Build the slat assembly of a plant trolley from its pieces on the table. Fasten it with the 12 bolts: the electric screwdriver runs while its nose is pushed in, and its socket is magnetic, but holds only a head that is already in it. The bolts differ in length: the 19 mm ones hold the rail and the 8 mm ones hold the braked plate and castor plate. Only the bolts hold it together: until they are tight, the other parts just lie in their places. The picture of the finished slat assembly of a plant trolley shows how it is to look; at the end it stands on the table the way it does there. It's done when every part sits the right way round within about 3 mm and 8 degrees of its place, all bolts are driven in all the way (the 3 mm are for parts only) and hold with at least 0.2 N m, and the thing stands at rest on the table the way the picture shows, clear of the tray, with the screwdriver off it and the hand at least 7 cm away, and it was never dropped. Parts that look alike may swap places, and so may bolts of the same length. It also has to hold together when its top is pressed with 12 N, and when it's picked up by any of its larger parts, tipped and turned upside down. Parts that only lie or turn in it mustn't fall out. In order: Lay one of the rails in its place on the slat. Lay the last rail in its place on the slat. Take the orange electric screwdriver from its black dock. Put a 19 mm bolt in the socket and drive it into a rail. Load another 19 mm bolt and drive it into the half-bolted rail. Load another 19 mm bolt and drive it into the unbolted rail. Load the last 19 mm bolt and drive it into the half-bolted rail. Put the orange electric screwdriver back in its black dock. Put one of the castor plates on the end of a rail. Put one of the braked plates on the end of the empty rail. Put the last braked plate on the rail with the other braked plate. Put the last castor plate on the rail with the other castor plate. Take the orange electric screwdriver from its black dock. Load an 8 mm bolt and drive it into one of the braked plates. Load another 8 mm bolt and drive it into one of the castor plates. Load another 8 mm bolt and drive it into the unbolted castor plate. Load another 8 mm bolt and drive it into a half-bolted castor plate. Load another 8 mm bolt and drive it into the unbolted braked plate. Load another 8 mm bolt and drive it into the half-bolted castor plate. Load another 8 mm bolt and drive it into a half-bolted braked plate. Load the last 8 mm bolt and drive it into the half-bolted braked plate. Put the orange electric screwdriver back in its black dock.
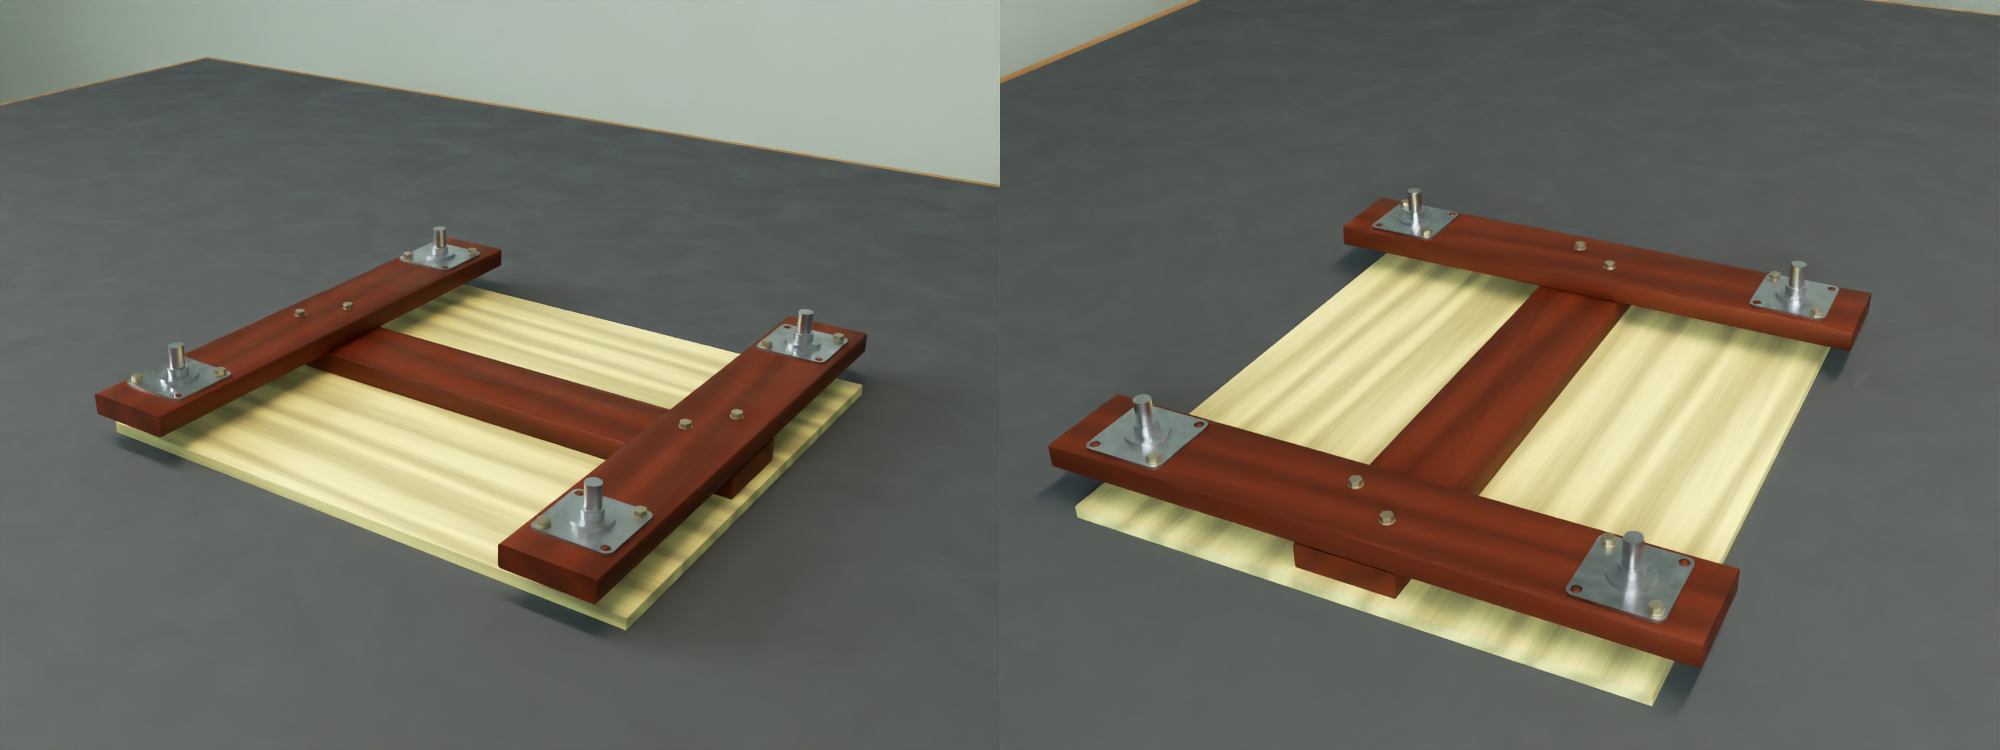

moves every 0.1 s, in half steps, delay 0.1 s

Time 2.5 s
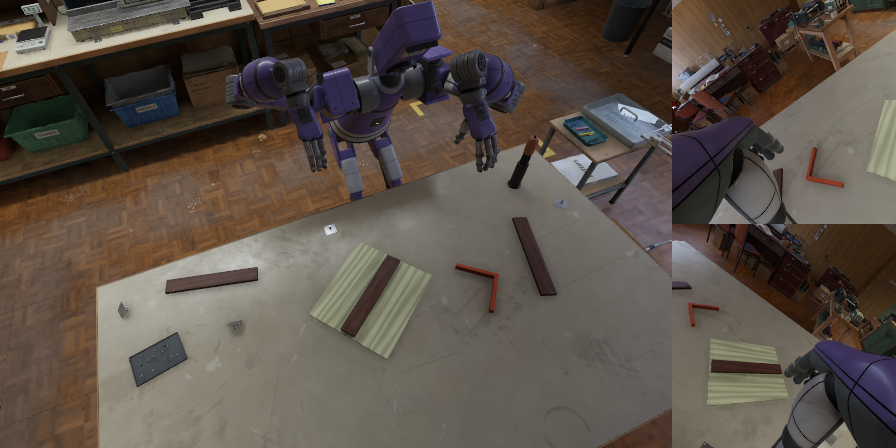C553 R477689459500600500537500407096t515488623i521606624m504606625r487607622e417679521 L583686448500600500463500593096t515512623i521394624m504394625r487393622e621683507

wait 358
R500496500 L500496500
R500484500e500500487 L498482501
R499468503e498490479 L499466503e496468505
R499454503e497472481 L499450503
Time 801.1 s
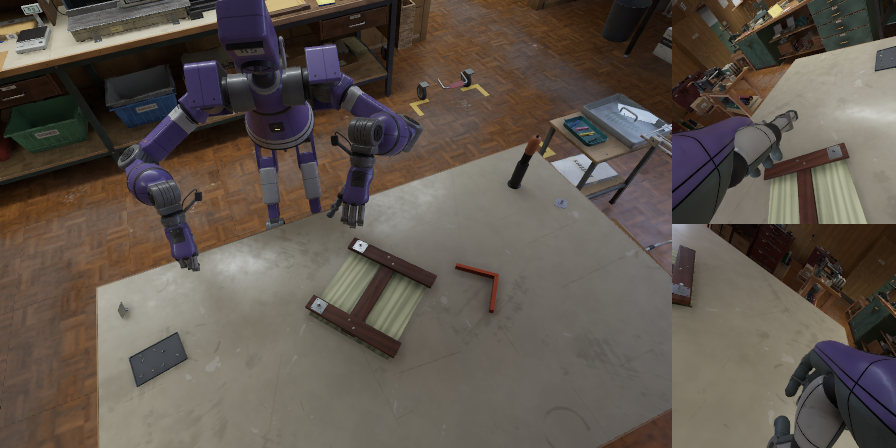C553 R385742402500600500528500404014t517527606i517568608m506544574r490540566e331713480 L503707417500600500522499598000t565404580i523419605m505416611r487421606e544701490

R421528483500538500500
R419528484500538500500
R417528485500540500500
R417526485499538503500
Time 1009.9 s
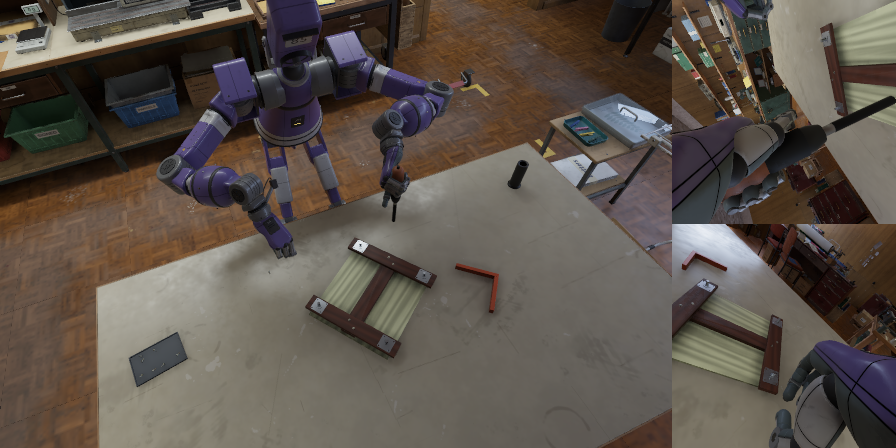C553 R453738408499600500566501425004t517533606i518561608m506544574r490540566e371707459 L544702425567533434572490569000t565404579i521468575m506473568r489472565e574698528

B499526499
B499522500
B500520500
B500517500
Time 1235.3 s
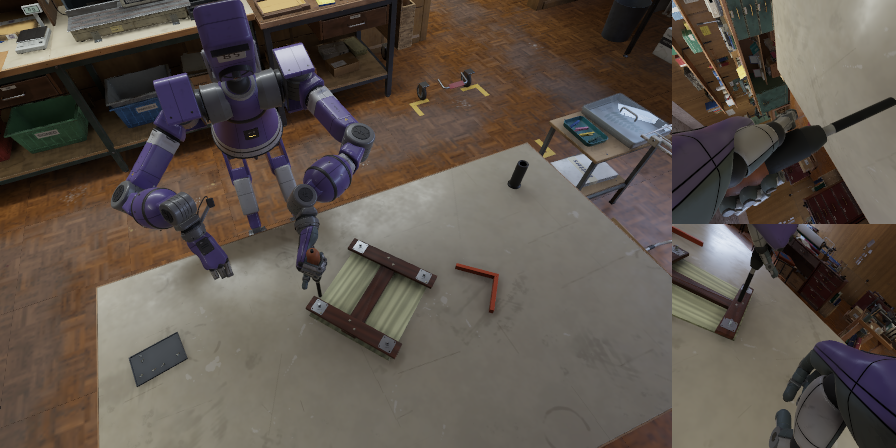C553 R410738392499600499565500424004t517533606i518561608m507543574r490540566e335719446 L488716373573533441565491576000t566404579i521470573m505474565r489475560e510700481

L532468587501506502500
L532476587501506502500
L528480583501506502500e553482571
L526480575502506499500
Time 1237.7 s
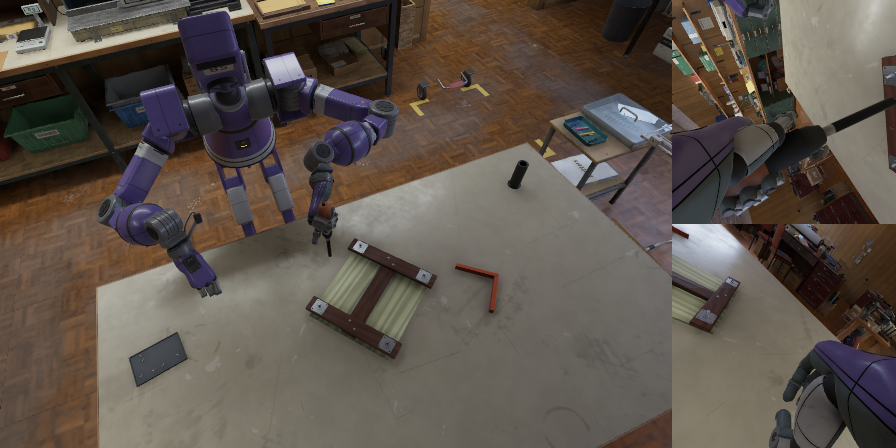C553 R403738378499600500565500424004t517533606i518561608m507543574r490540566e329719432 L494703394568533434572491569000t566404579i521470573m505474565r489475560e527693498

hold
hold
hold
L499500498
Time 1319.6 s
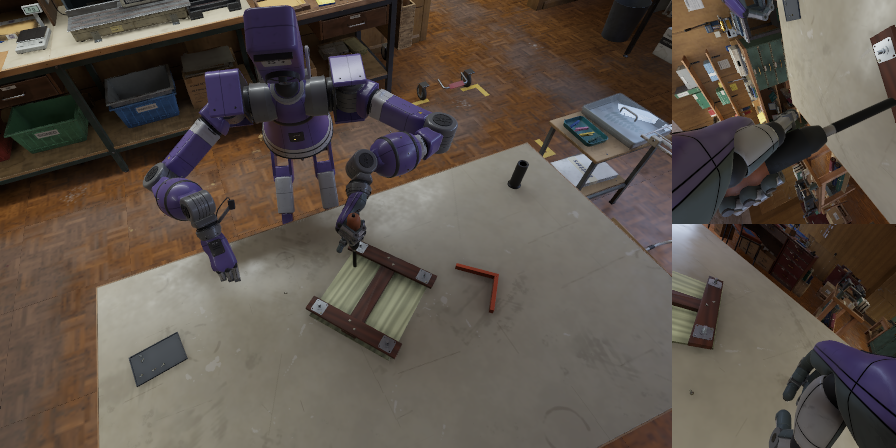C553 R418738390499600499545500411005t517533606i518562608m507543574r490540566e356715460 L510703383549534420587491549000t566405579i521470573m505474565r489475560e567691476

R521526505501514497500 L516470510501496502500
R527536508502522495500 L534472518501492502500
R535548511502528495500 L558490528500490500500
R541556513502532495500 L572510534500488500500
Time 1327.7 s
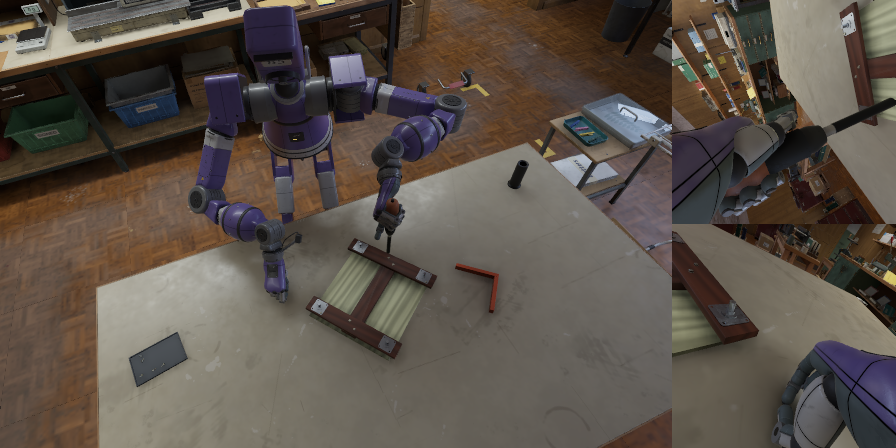C553 R447781396510600499494500400000t517538605i519556607m507543568r490540560e382741464 L536703395561535429578491562000t566405579i521470573m505474565r489475560e577689496

Rm499500504
Rr500500501
hold
hold
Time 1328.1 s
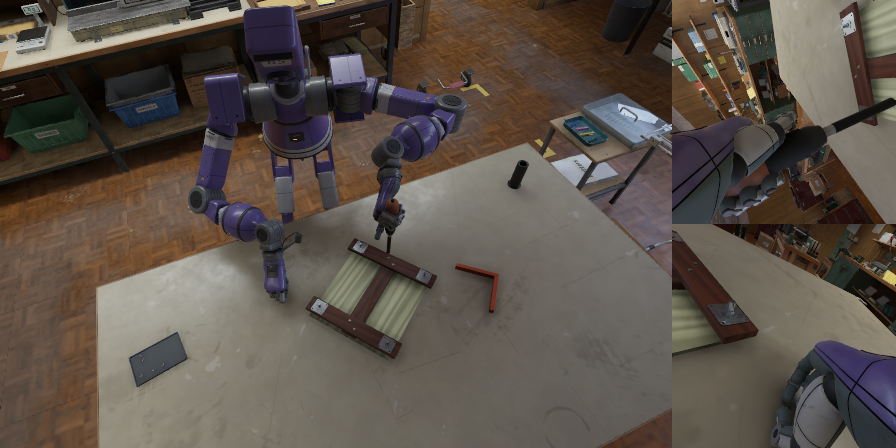C553 R447781396510600499493500400000t517536606i519559608m506543574r490540566e382741464 L536703395561535429578491562000t566405579i521470573m505474565r489475560e577689496

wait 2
R500502500
hold
R500504500
hold
R501502502
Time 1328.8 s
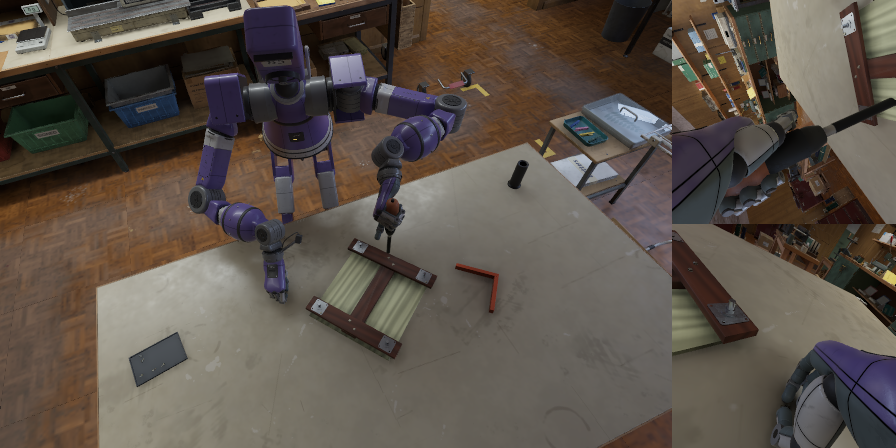C553 R447782396510600499493500400000t517536606i519559608m506543574r490540566e382742464 L536703395561535429578491562000t566405579i521470573m505474565r489475560e577689496

R499502503
R498502501i499499500
R496502500
R494502501
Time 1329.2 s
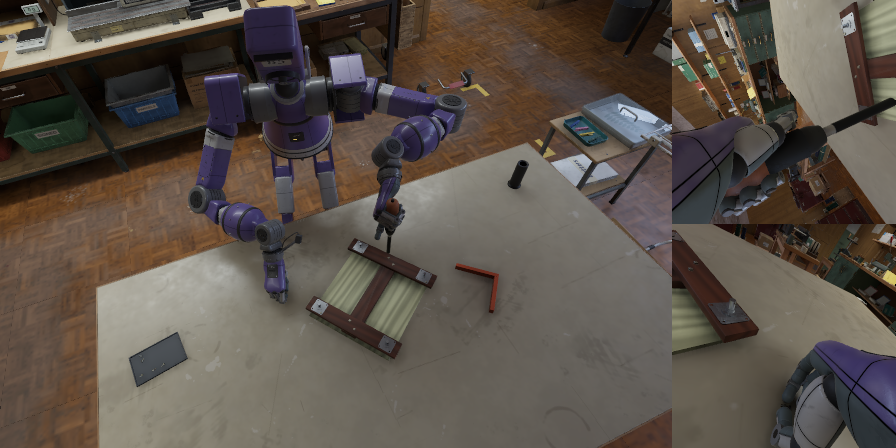C553 R447782396510600499494500400000t517536606i518558608m506543574r490540566e381742464 L536703395561535429578491562000t566405579i521470573m505474565r489475560e577689496

hold
Ri500499500
Rt500504500i500495500
hold
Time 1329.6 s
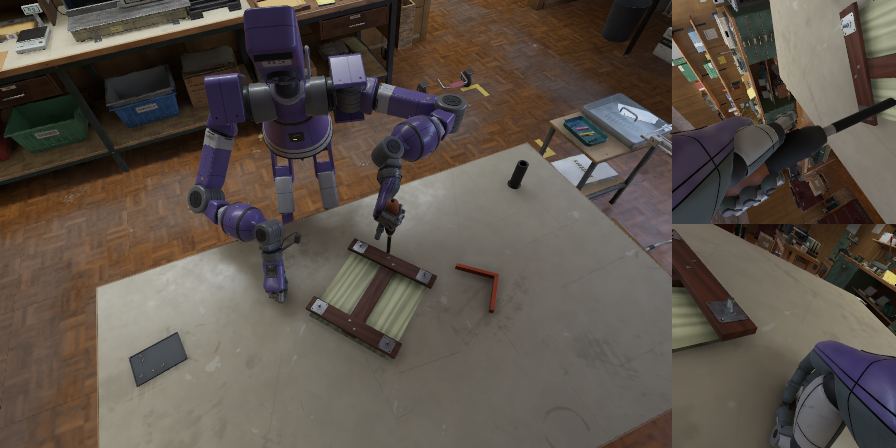C553 R446782396510600499493500400000t517536606i518558608m506543574r490540566e381742464 L536703395561535429578491562000t566405579i521470573m505474565r489475560e577689496

Ri501495500
Rt500500499i500499499
R500504500t501502498i501497498m500501498r500501498
Rt501503497i501496497m500500497r500500497
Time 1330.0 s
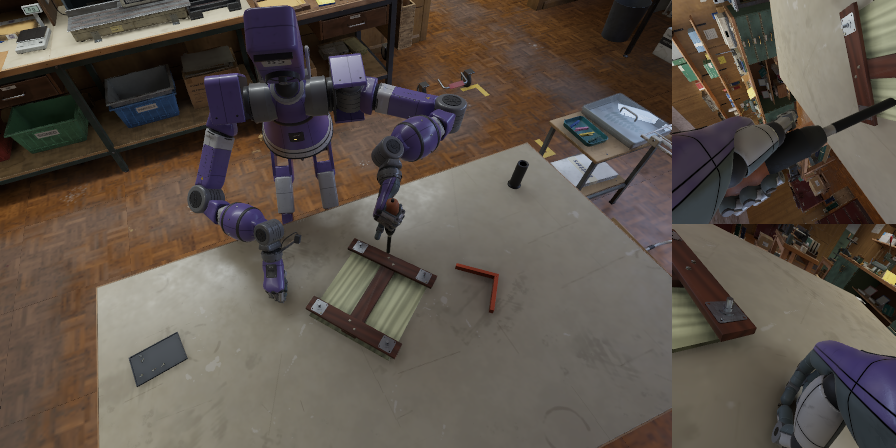C553 R446782396510600499493500400000t517538606i519555608m506543574r490540566e381742464 L536703395561535429578491562000t566405579i521470573m505474565r489475560e577689496

Rm500500497
Rt500503499m500500497r500500497
Rm500500497r500500497
Rm500500497e551556550
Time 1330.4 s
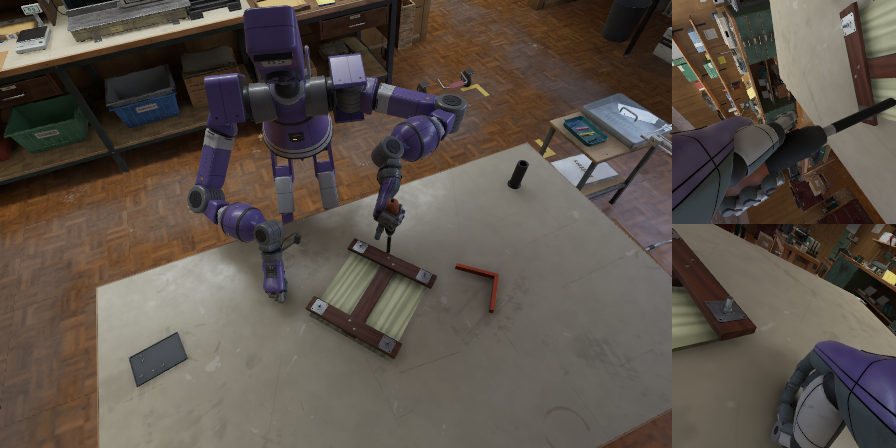C553 R446782396510600499493500400000t518539605i519555607m506544570r490540562e381742464 L536703395561535429578491562000t566405579i521470573m505474565r489475560e577689496

Rm500500497r500500497
Rm500500497
R497498499m500500497r500501497
R500494500m500500497
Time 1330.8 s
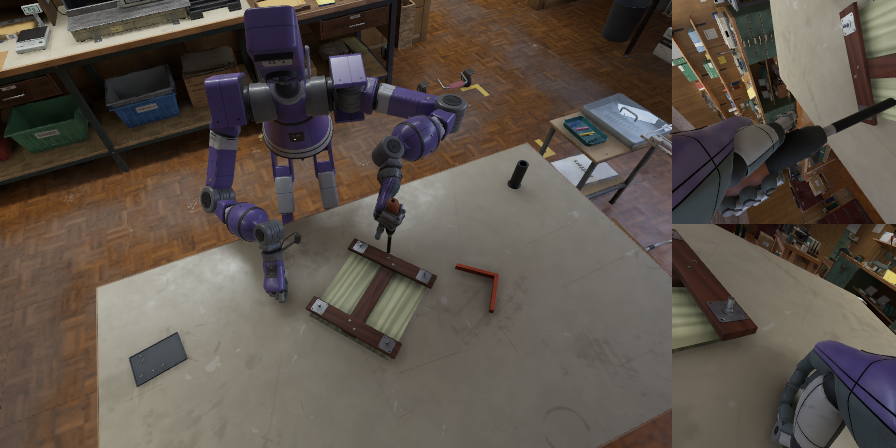C553 R446782396510600500494500400000t518539605i519555607m506544566r490540559e387749470 L536703396561535429578491562000t566405579i521470573m505474565r489475560e577689496

R500488500m500501498
R500484500r500501499
R500480500
R500474500
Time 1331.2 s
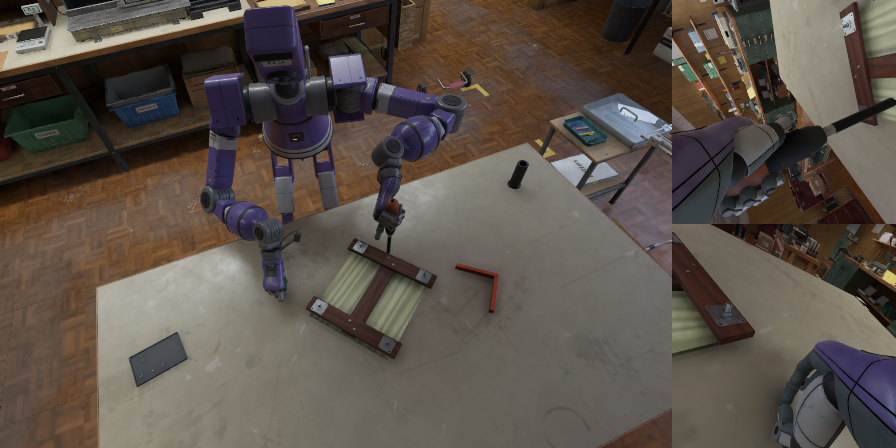C553 R446780396510600500493500400000t518539605i519555607m506544564r490541557e387748470 L536703395561535429578491562000t566405579i521470573m505474565r489475560e577689496

R500474500
R500482500
R500488500
hold
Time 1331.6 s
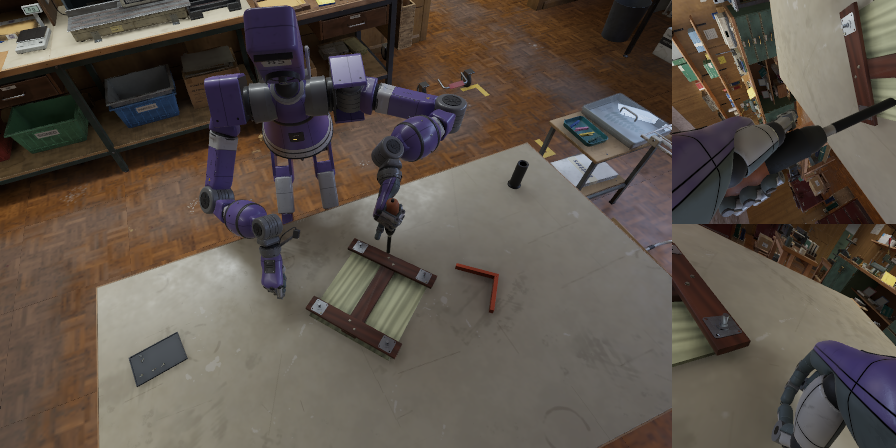C553 R446775396510600499493500400000t518539605i519555607m506544564r490542557e387747469 L536703395561535429578491562000t566405579i521470573m505474565r489475560e577689496

hold
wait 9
Rt501502500
hold
hold
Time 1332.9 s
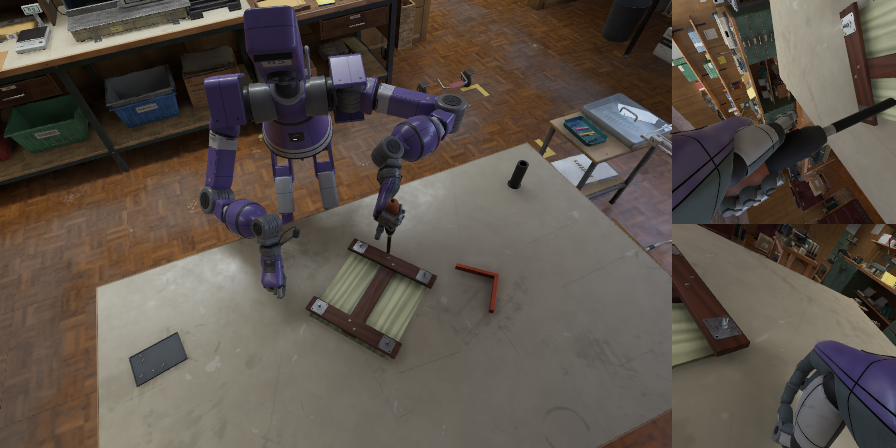C553 R446775396510600499493500400000t518539605i519555607m506544564r490542557e387747468 L536703395561535429578491562000t566405579i521470573m505474565r489475560e577689496

hold
hold
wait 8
Rt500502499
hold
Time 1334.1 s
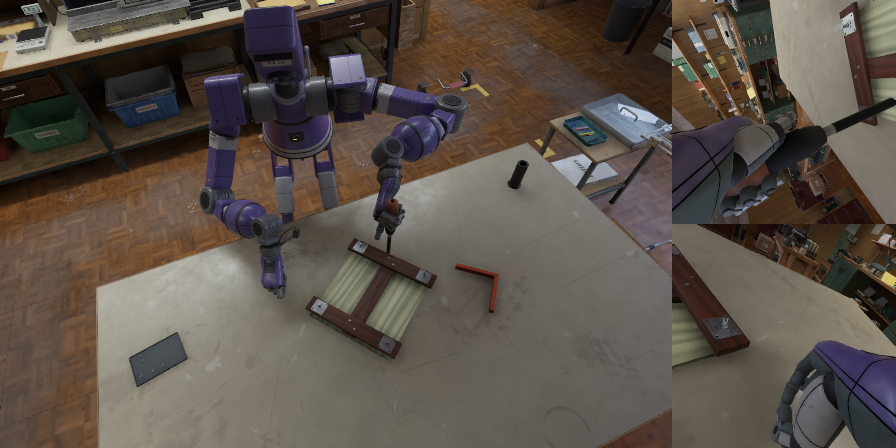C553 R446775396510600499493500400000t518539606i519555607m506544564r490542557e387747468 L536703395561535429578491562000t566405579i521470573m505474565r489475560e577689496

hold
hold
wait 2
R501496502
R501488502 L495500498
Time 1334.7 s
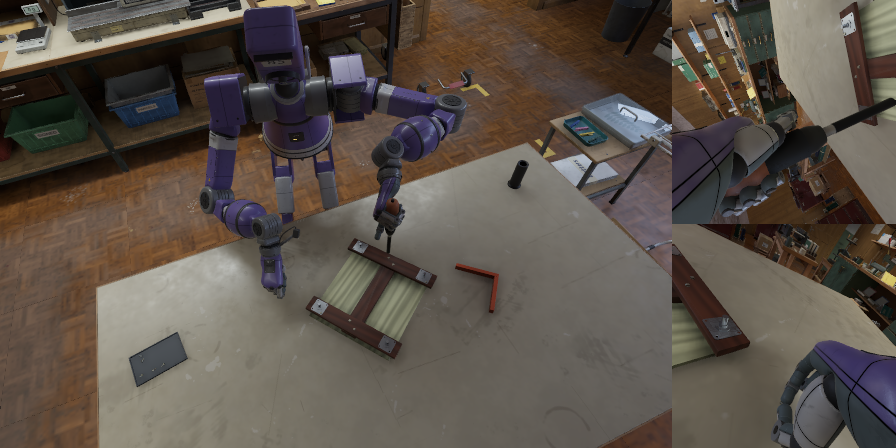C553 R446775396510600500493500400000t518539605i519555607m506544564r490542557e387747468 L536703395561535429578491562000t566405579i521470573m505474565r489475560e577689496

R502476499500498500500 L492500497501502502500
R503458501498490501500 L489500497502504504500
R504446503497482504500 L488498495502504504500e499492494
R505448504497474506500 L482498491505506504500
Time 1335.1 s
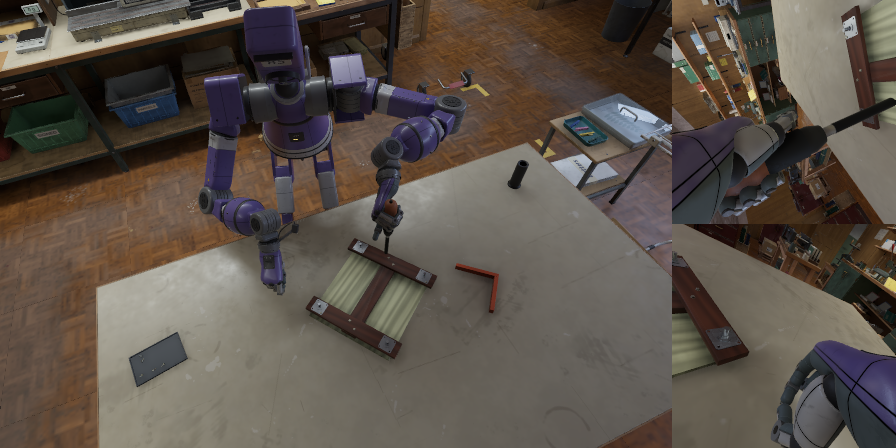C553 R447768396509600499498499400000t518539605i519555607m506544564r490542557e387746467 L534703395559536428579491561000t566405579i521470573m505474565r489475560e577690495

R506452503497468506500 L478498489505506506500
R506456503496464505500e476470481 L472498485505508506500
R505460502496462505500 L469498485507510505500
R505460502497462506500 L464498483508512507500
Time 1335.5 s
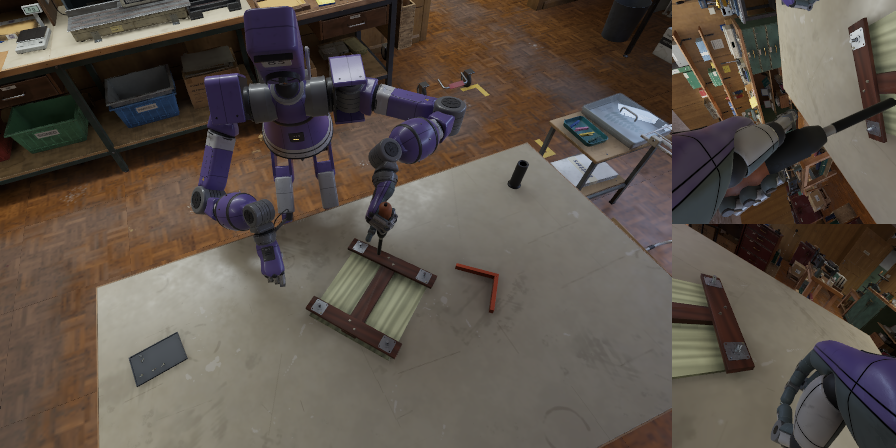C553 R448758397505600497522496403000t518539605i519555607m506544564r490542557e384741462 L529703392554540426582492556000t566405579i521470573m505474565r489475560e576688492

R505462502495462507500 L460500480509512509500
R505464502494464505500 L458498479509512509500
R506466503496464505500 L457498478509514509500
R506470503495464503500 L459498478510514511500
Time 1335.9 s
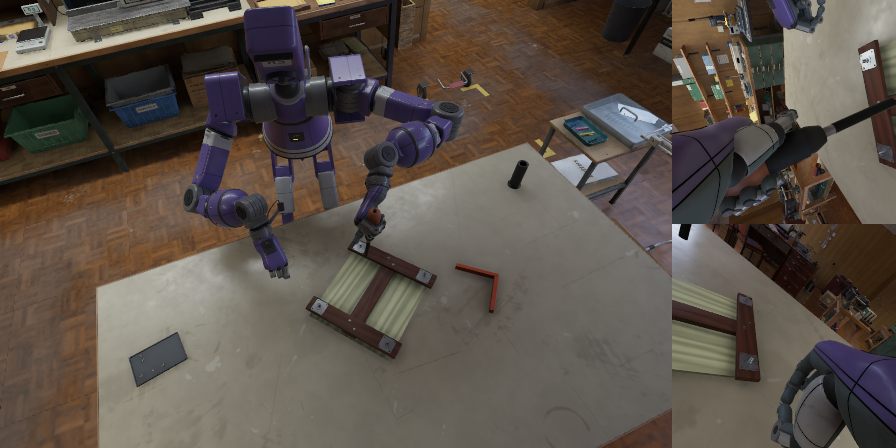C553 R449750397501600494549495413000t518539605i519555607m506544564r490542557e380736458 L520703387545548424587493548000t566405579i521470573m505474565r489475560e573688486

R506474503493464504500 L459500478510514511500
R505478504493462504500 L457500478509514509500
R505482504495462503500 L458500479509514509500
R504486503495464503500 L456500480508514511500
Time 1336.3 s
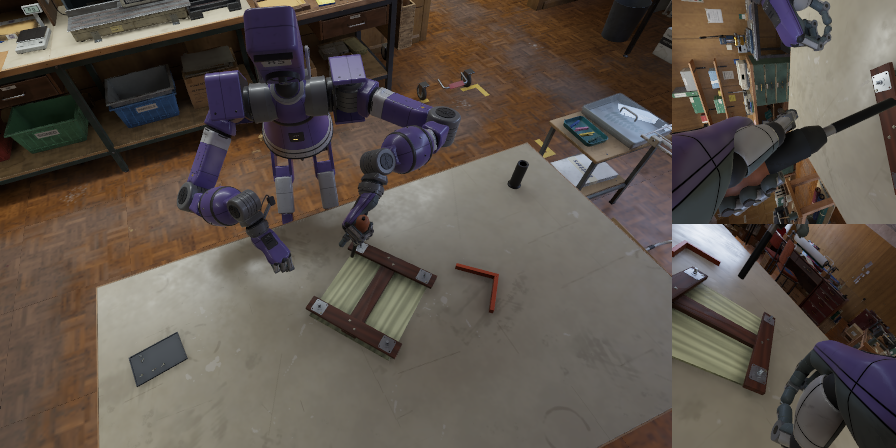C553 R450745398500599490571493430000t518539605i519555607m506544564r490542557e377732456 L510704383534555424592496538000t566405579i521470573m505474565r489475560e569687479

R505488502492464502500 L458500479507512510500
R506492503492462502500 L457502478509514509500
R505494504494464501500 L457500478509514509500
R505496504493464499500 L458500479509514509500e475492470
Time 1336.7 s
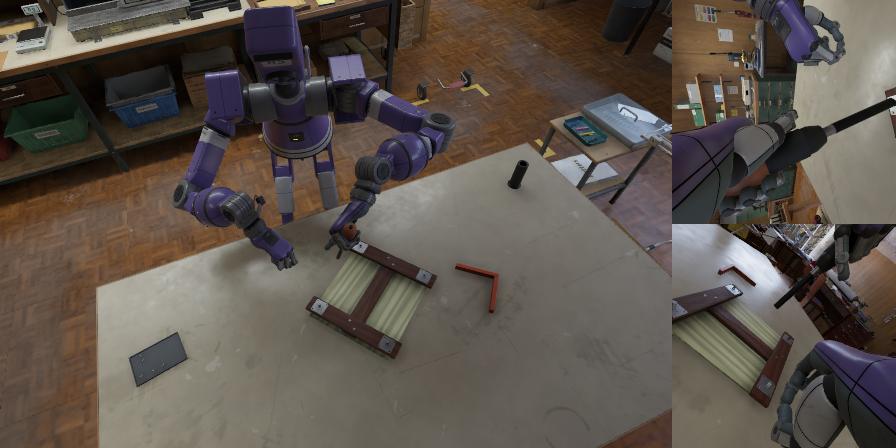C553 R452743398501599485588491453000t518539605i519555607m506544564r490542557e375729455 L501705378522562425596501529000t566405579i521470573m505474565r489475560e564687472

R505498504490464498500 L458500479509514509500
R505500504490464498500t499501500 L457500478510514511500
R505500504489464497500 L457498478510512511500
R505500504488464495500 L458500479509512509500
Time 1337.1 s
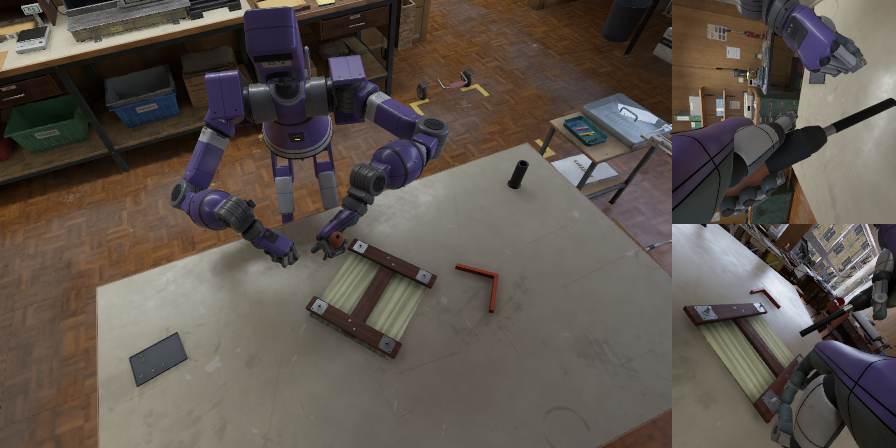C553 R453742399507597479597488478000t518538606i519555607m506544564r490542557e374728454 L491705373511568427598505519000t566405579i521470573m505474565r489475560e558687466

R503500505487466493500t500502500 L458498481508512507500
R502500504484468490500 L460498480509512509500
R502498504483468489500 L462498479508512507500
R502498504485468488500 L466498482506512508500
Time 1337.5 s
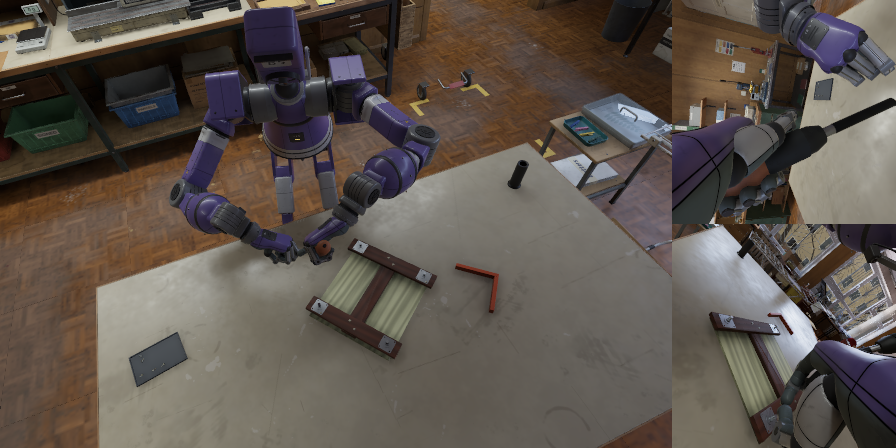C553 R454742399517595473599483501000t518538606i519554607m506544564r490542557e373728456 L483705369502572431599510512000t566405579i521470573m505474565r489475560e551687459

R500498504484470486500 L467500485505510506500
R501498506482472482500 L473502487505508506500
R500498504480472483500 L475502491505506504500e475496486
R502498504481472481500 L477504494505506504500
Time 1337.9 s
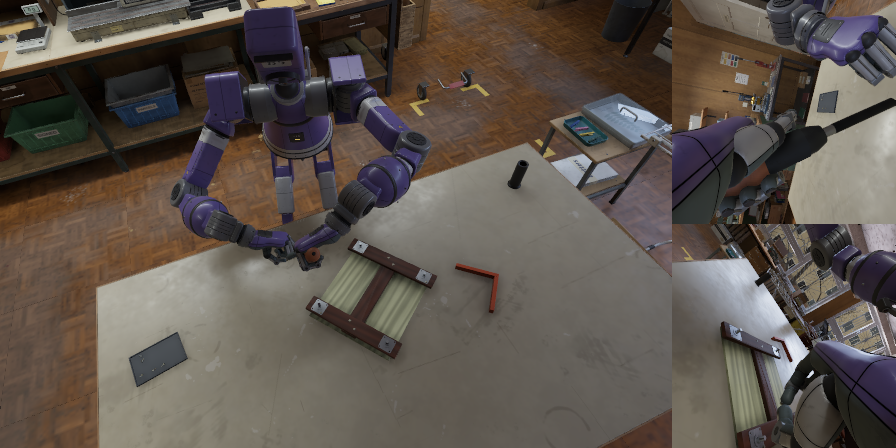C553 R455741400536587466592473529000t518538606i519555607m506544564r490542557e372730458 L475706365492575435599514505000t566405579i521470573m505474565r489475560e544689455

R501496502481474481500 L479504500504504503500
R501500502482474482500 L484510504505504502500
R502498504481474481500 L485506506
R502498504481474481500t501502499 L488508507
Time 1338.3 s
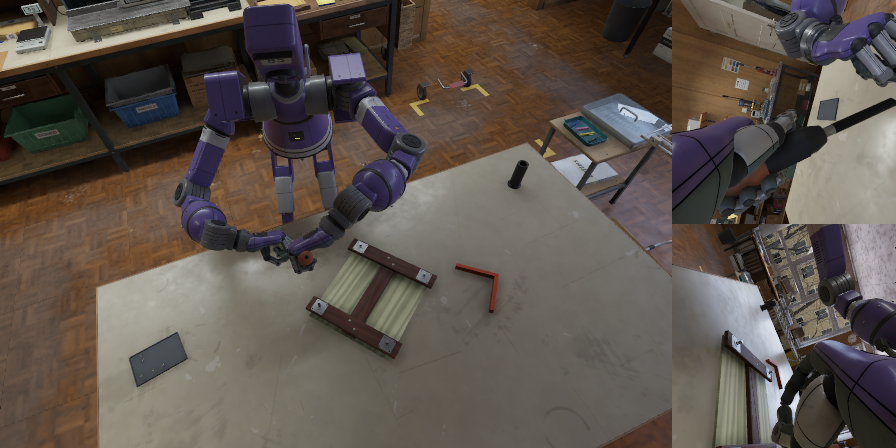C553 R456740401555576464580467551000t518538606i519554607m506544564r490542557e373733460 L471707365489577437599516502000t566405579i521470573m505474565r489475560e541689453

R501500502482476482500 L489510508
R501500502485478485500 L489510510501502502500
R501500502487482489500 L494510510
R503498501490486489500 L495506507
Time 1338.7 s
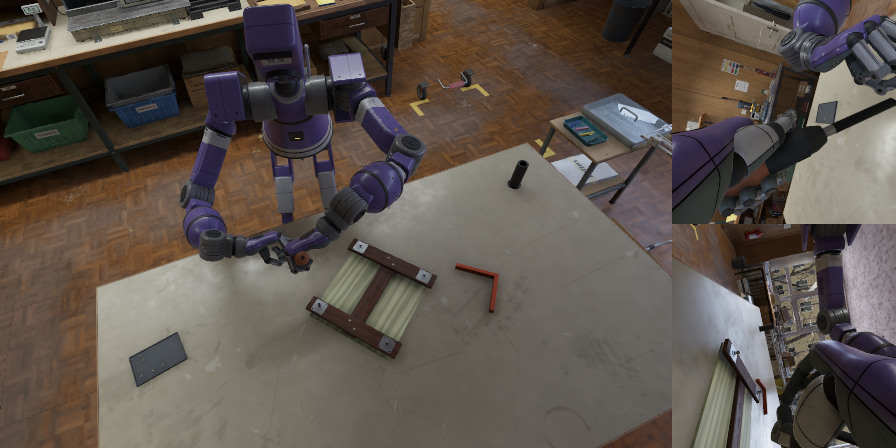C553 R457740401569563466565465567000t518538606i519554607m506544564r490542557e376735461 L468710367488577437599517501000t566405579i521470573m505474565r489475560e540690453

R501498502492490493500 L495504507
R500500500495492496500 L496502505
R500500500496494497500 L497502504
L498500501502500499500
